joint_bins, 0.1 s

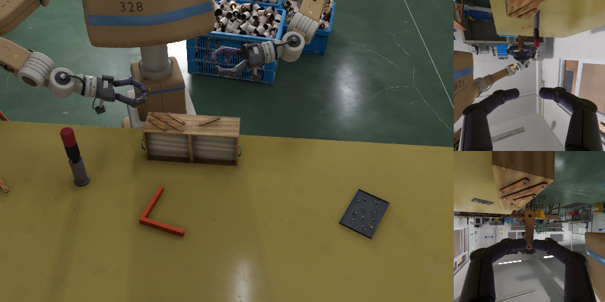R joints 70 53 -90 110 -18 24 -29, 366 -67 983, 2 95 -31, -100 3 2, 7, tips 0 -12 130, 0 11 130. L joints 61 57 -66 101 -26 44 -29, 401 119 1075, 0 -100 -9, 100 0 -1, 30, tips 0 23 130, 0 -23 131. Torso joints 498. Base. Camera 1437 -134 1781, -69 20 -70, 27 96 1

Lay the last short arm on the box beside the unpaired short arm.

124 124 131 126 134 130 129 0 128 128 128 128 128 128 126 127 128 127 130 129 127 60 128 128 128 128 128 128 128 128 128 128
